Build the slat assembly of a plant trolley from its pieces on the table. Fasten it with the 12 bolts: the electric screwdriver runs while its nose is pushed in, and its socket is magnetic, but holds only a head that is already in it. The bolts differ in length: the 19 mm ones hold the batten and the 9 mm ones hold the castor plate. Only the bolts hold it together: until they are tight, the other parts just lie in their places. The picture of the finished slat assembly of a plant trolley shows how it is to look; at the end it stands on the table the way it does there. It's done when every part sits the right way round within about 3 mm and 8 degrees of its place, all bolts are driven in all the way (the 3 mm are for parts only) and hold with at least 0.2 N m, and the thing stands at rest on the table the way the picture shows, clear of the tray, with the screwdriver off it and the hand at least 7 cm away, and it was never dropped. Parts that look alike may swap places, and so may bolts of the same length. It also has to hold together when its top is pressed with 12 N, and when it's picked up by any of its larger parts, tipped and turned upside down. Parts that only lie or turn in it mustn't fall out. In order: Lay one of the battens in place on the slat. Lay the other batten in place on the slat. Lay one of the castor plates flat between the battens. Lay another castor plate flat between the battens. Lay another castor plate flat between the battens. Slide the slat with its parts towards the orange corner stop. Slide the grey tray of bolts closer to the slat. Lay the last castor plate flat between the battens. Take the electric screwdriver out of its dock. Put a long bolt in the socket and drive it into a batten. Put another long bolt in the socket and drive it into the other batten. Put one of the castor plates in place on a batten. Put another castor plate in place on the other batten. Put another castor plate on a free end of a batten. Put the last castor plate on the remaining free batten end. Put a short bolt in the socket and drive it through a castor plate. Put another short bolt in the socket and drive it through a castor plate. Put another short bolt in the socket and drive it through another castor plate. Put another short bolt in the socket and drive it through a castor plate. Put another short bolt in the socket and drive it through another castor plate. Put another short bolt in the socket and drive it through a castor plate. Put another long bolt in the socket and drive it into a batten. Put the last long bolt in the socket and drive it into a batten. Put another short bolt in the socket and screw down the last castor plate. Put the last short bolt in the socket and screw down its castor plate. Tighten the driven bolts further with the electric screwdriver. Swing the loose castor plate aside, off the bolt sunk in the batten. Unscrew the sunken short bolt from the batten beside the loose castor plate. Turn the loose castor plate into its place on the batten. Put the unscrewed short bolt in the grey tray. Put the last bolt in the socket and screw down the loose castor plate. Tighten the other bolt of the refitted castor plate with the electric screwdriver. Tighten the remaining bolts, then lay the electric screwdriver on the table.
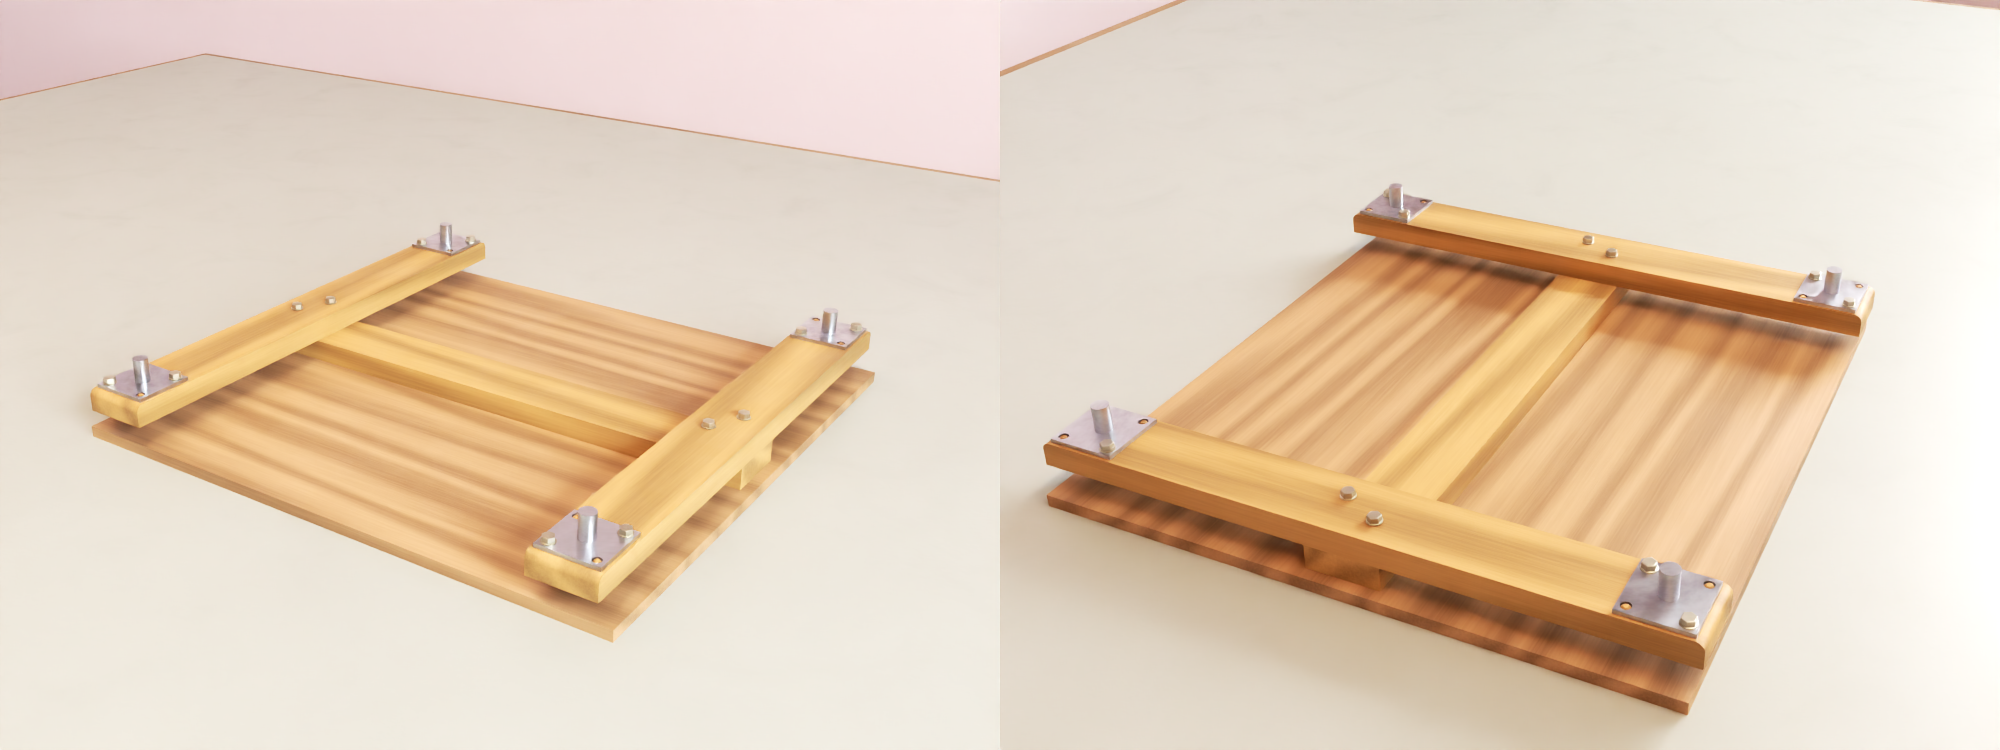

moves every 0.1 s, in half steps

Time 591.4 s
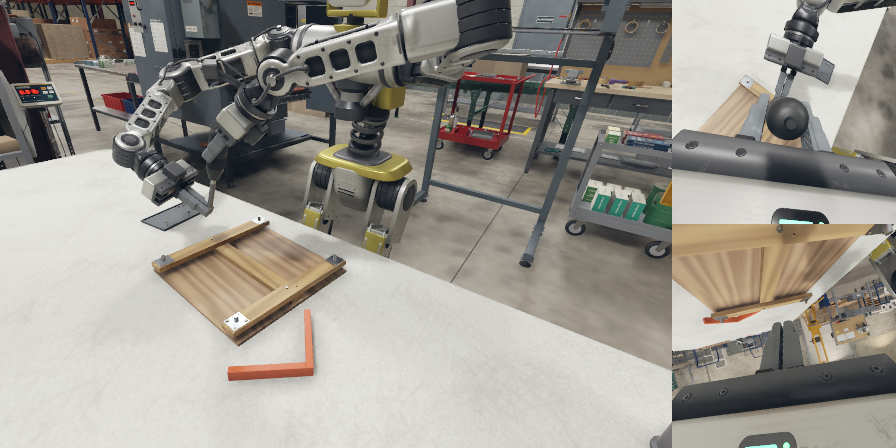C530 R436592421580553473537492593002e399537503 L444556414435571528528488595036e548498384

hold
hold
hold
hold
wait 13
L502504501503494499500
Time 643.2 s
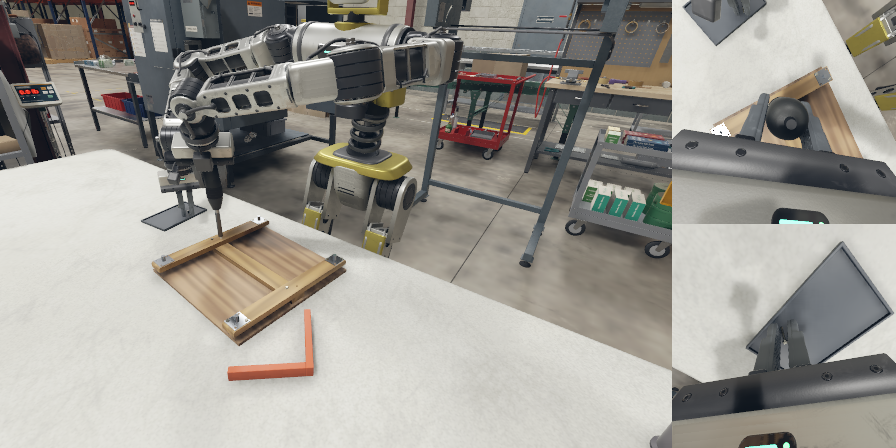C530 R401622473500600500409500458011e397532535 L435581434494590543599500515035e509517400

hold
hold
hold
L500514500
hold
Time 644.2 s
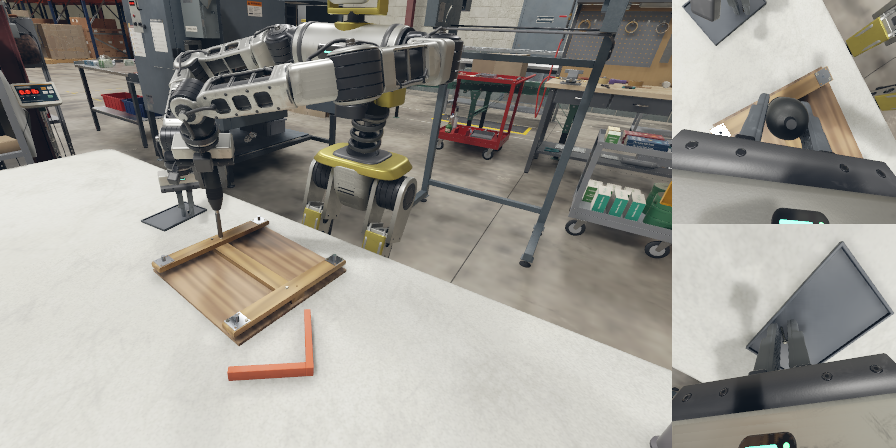C530 R401622473500600500409500458011e397532535 L436582434494590543599500515035e509518400

hold
hold
hold
L500512500
hold
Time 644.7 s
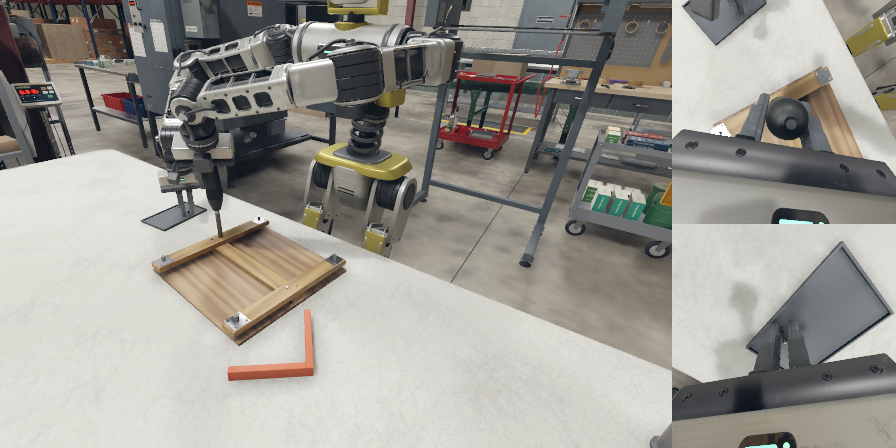C530 R401622473500600500409500458011e397532535 L436582434494590543599500515035e509518400

hold
L499512502
hold
hold
L500512500
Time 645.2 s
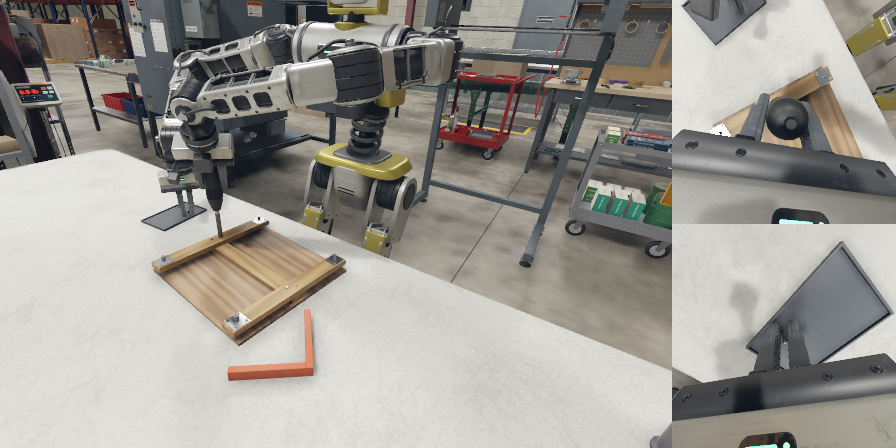C530 R401622473500600500409500458011e397532535 L435582434494590543599500515035e509518400

hold
hold
hold
L499512502
hold
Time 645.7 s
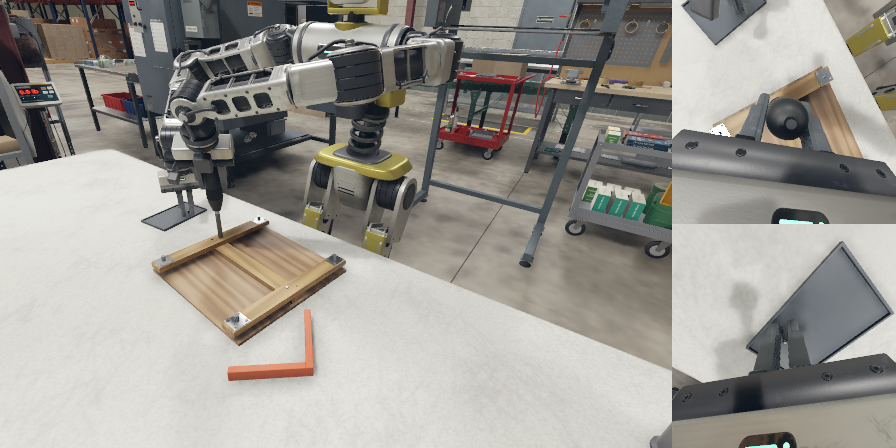C530 R401622473500600500409500458011e397532535 L435582434494590543599500515035e509518400

hold
L500512500
hold
hold
hold
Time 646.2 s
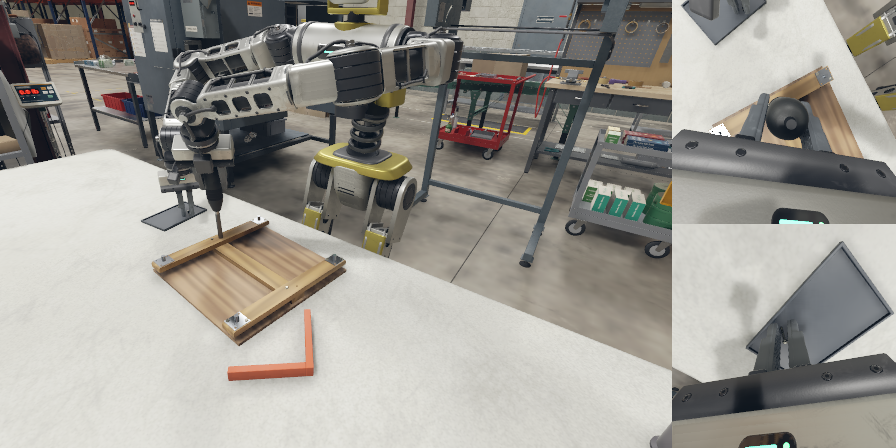C530 R401622473500600500409500458011e397532535 L435582434494590543599500515035e509518400

L499512502
hold
hold
hold
hold
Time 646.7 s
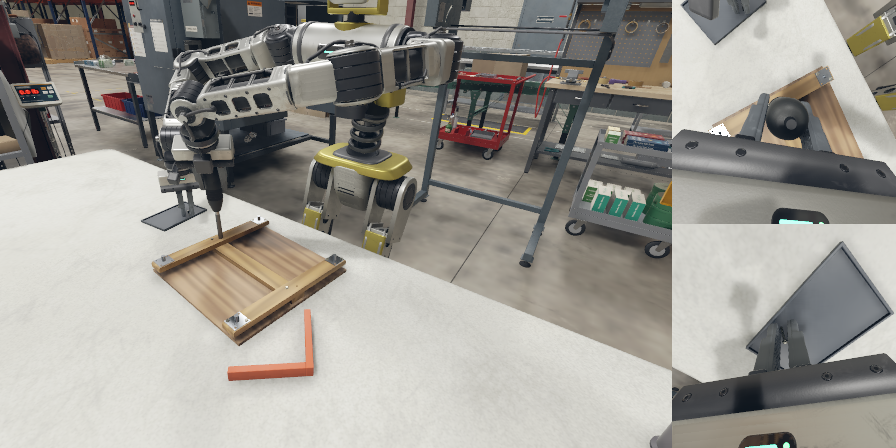C530 R401622473500600500409500458011e397532535 L435582434494590543599500515035e509518400

hold
hold
hold
hold
hold
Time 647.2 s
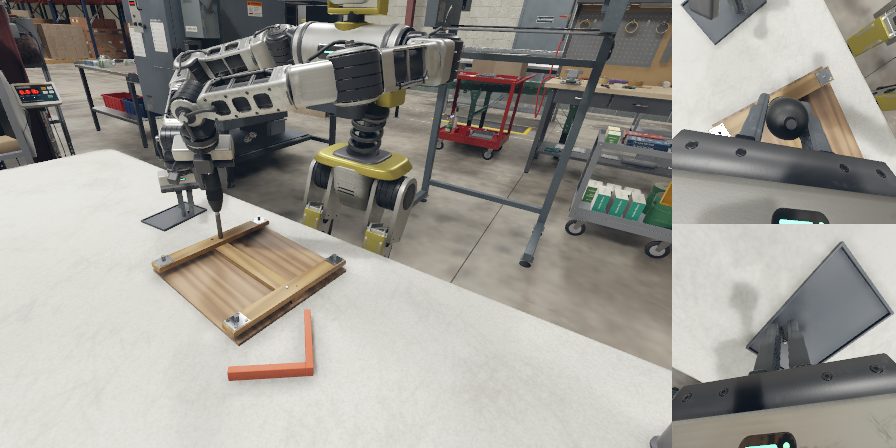C530 R401622473500600500409500458011e397532535 L435582434494590543599500516035e509518400

hold
hold
hold
hold
hold
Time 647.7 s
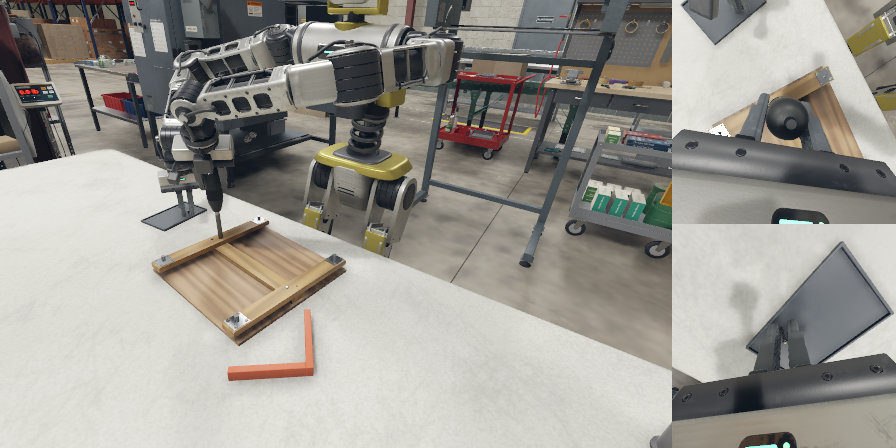C530 R401622473500600500409500458011e397532535 L435582434494590543599500515035e509518400

hold
hold
hold
hold
R499502502 L500504500
